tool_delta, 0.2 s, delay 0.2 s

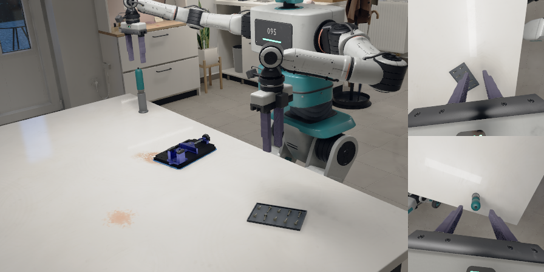R -337 446 2039, -1 100 0, -73 0 69, 75. L 163 526 1170, 1 100 0, 73 0 68, 38. Base. Camera 703, -2 38 92, 100 6 0

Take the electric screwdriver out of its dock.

R500500551500499499494 L500500500 B500500500
